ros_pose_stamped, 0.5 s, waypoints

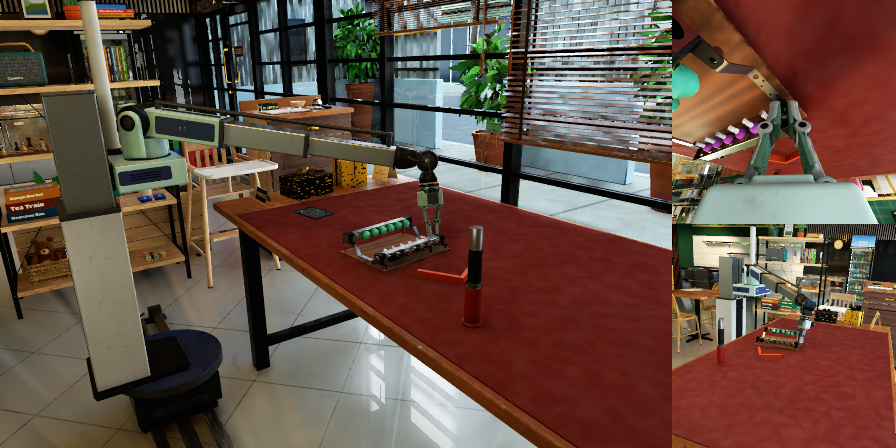R 770 -701 44, -10 -26 -96, 91 -41 2, 8. Base. Camera -262 -1909 593, 46 83 -31, 87 -50 -4
pose: {position: {x: 0.7702, y: -0.7006, z: 0.0436}, orientation: {x: 0.833, y: 0.535, z: -0.112, w: 0.083}}
gripper: {position: 0.0083}
base: {forward: 0.0000, left: 0.0000, turn_left: 0.000}

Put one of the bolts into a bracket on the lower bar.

pose: {position: {x: 0.7715, y: -0.7000, z: 0.0399}, orientation: {x: 0.833, y: 0.534, z: -0.113, w: 0.089}}
gripper: {position: 0.0066}
base: {forward: 0.0001, left: -0.0001, turn_left: 0.000}
